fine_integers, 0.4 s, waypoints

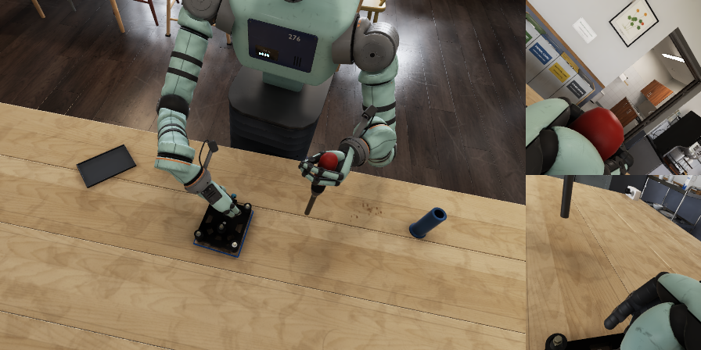R 520 22 861, -35 26 -90, 61 80 -1, 15, tips 13 20 105, 13 58 106, 6 37 62. L 500 160 1089, 36 -92 13, -93 -36 5, 0, tips 12 -38 101, 18 -39 104, 4 -37 101. Base. Camera 846 158 1554, -53 -12 -84, -32 94 7
52002,2240,86145,-8678,-25636,-1918,1454,1268,2029,10477,1292,5813,10562,553,3673,6180,50036,15982,108913,13709,-8887,15165,0,1200,-3828,10086,1759,-3917,10379,381,-3726,10147,0,0,0

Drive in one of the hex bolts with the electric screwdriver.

51973,2219,86160,-8677,-25634,-1923,1477,1276,2032,10493,1286,5819,10564,550,3680,6198,49591,4012,107917,12889,-9594,14128,0,2000,-6228,8786,1459,-1076,8326,404,-3110,9747,-1,-15,-3
